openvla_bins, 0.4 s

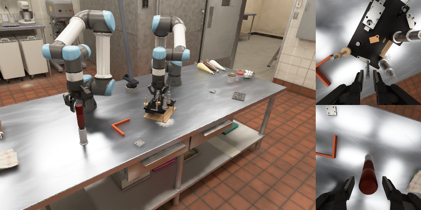R -400 6 1129, -5 88 47, -60 36 -72, 63. L -1 -54 1400, -4 89 46, 99 -4 15, 22. Camera 775, 4 -89 -46

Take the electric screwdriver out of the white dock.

128 132 130 128 128 128 68 128 128 128 128 128 128 67
